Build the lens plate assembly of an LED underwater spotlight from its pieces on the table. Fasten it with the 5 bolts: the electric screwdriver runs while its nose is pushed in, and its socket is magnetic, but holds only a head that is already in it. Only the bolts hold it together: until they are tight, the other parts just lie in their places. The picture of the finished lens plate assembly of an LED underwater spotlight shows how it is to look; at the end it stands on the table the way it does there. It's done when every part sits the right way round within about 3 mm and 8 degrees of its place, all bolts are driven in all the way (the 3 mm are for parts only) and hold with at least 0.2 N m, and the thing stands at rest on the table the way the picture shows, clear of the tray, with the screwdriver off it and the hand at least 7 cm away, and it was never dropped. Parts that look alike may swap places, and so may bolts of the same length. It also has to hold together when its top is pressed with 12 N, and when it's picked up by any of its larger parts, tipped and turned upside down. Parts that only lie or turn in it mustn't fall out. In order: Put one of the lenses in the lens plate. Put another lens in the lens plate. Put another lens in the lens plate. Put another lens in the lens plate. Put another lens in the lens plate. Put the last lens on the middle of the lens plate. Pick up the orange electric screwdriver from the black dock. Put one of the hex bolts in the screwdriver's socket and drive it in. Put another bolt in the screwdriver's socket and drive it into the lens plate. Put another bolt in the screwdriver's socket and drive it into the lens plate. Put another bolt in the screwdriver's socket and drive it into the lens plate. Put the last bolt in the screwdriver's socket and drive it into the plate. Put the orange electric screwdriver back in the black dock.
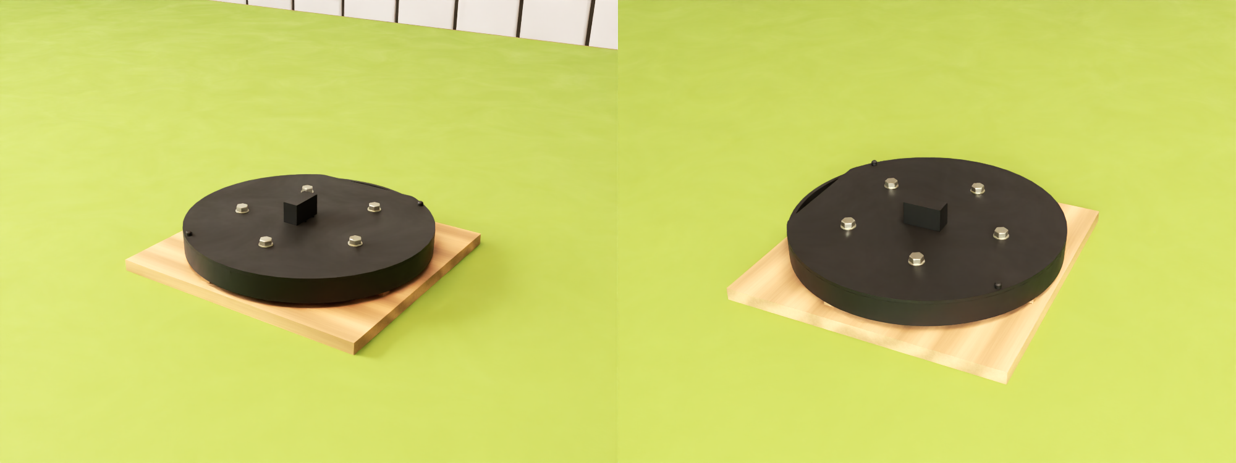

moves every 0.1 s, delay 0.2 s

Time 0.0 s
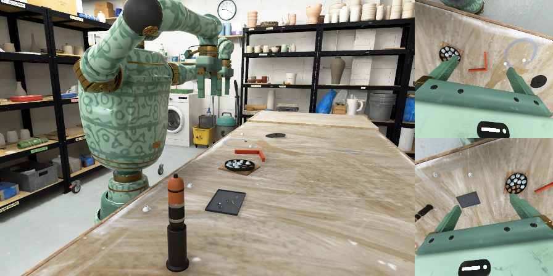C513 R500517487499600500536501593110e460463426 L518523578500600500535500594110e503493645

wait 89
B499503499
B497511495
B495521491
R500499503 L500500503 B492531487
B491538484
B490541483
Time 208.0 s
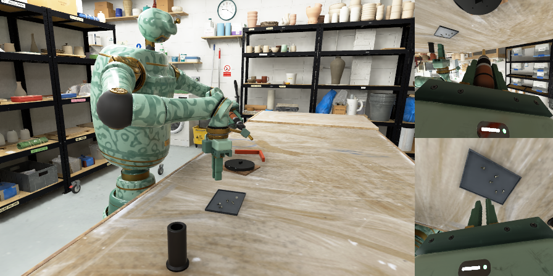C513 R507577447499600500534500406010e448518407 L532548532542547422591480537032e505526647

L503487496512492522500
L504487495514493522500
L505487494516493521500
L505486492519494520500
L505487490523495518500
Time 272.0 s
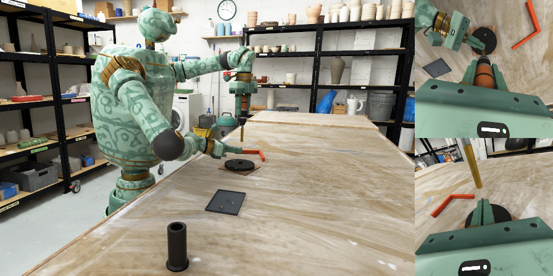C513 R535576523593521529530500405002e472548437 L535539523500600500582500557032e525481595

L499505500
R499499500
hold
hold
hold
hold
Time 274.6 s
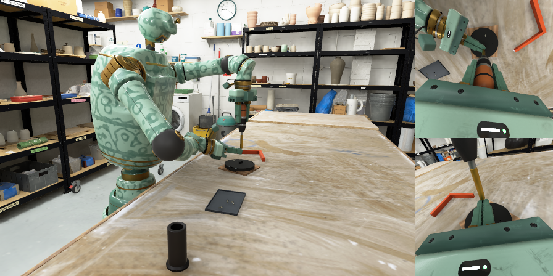C513 R535577523593523529530500405002e472548437 L534546523500600500582500557032e526486595

hold
L499501500
L498499500
L498497500
L498497500
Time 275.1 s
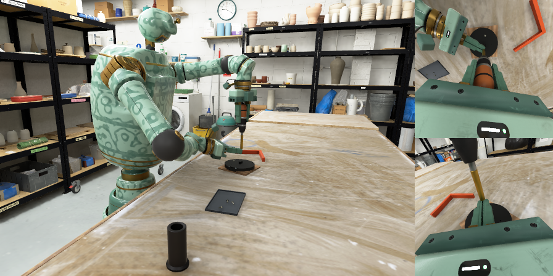C513 R535577523593522529530500405001e472548437 L535546523500600500582500557032e526486595

L499498500
hold
hold
hold
hold
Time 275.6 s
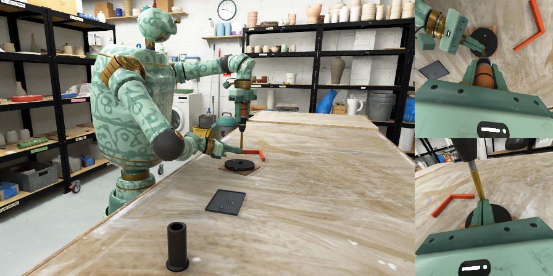C513 R535576523593521529530500405001e472548437 L535545523500600500582500557032e526485595

hold
hold
hold
hold
hold
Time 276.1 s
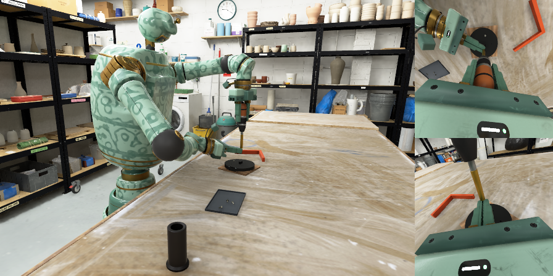C513 R535576523593521529530500405001e472548437 L535545523500600500582500557032e526486595

hold
hold
hold
hold
hold
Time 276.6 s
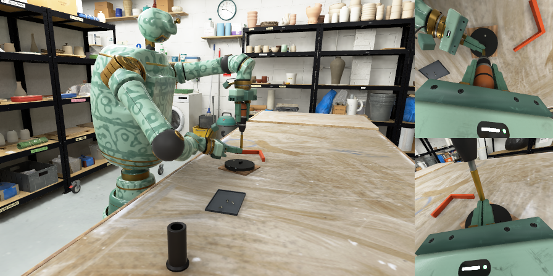C513 R535576523593521529530500405001e472548437 L535545523500600500582500557032e526486595

hold
R500500501500500500515
R500500501500500500507
hold
R499499500
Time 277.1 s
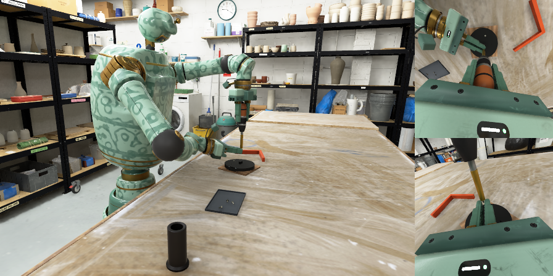C513 R535576523593521529530500405016e472548437 L535545523500600500582500557032e526486595

hold
R499500500
R500503500 L499498500
R500507500 L499497500
R499510500500500501500 L499496498
R500514500499500504500 L499496496
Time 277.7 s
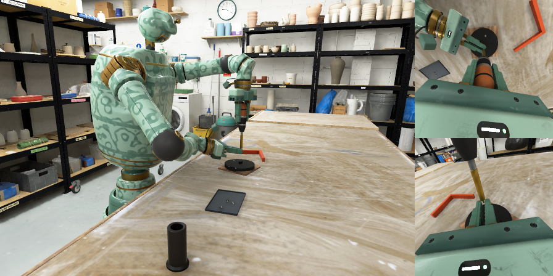C513 R535577523593522529530500405007e472548438 L535545523500600500582500557032e526486595

R501515500498500505493 L498497491
R501512501498500505500 L498499486
R501509501499500504500 L497502484
R500506500 L497505485
R499504500 L498509490
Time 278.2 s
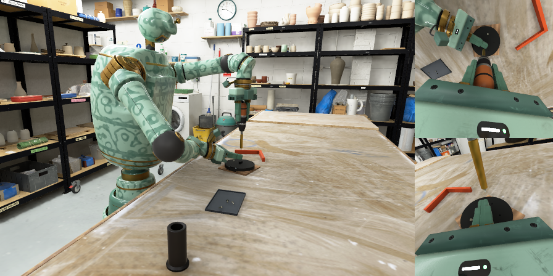C513 R536584523592528528530500405000e472549439 L534544519500600500582500557032e526485591

R499503500 L499513495
L500514498
L500510500
L500505500
hold
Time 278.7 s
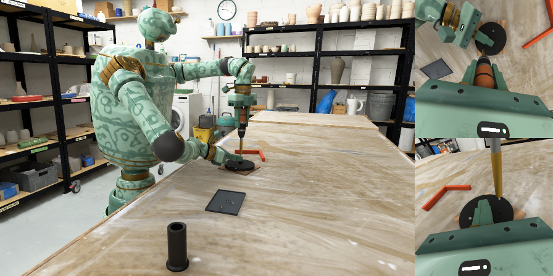C513 R536585523592528529530500405000e472550439 L533550514500600500582500557032e526489586

L499500500
hold
hold
hold
hold
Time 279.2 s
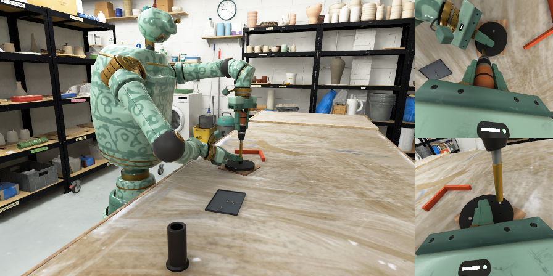C513 R536585523592528529530500405000e472550439 L533552514500600500582500557032e526490586

hold
hold
hold
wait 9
L500502501
L500506501
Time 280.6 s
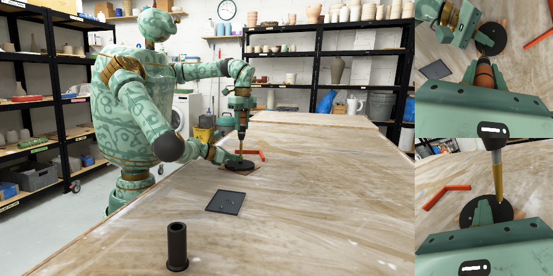C513 R536585523592528529530500405000e472550439 L533552514500600500582500557032e526490586

L500511500
L499514500
L499513500
L500508500
L501504500
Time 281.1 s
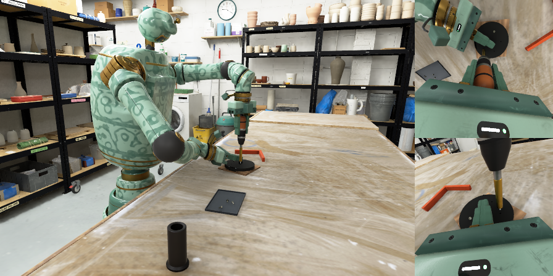C513 R536585523592528529530500405000e472550439 L533557514500600500582500557032e526493586

L501503500
hold
L499500501
hold
L498499501
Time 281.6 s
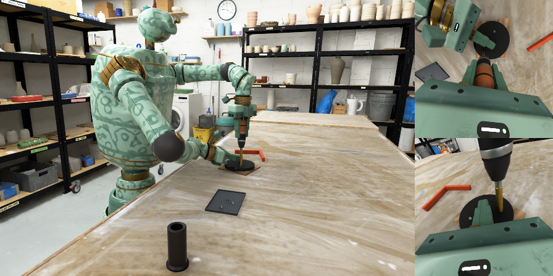C513 R536585523592528529530500405000e472550439 L533560514500600500582500557032e526495586

L498499499
L499499498
L501499499
L502499500
hold
